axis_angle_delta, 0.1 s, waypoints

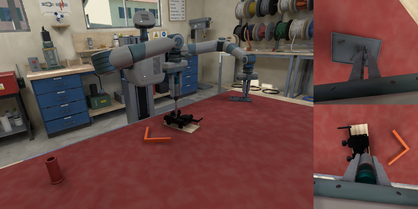R 543 -124 198, -1 0 -100, 0 -100 0, 34. L 546 539 36, 0 0 -100, 62 79 0, 10. Base. Camera 1245 -705 481, -79 51 -35, 57 82 -7

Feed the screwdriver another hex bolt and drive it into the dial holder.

right position: 0.0 -0.1 -0.4; gripper: 0.0
left position: 0.1 -0.1 -0.8; rotation: -0.56 0.04 0.83 0.5; gripper: 0.9
base: 0.0 0.0 0.0
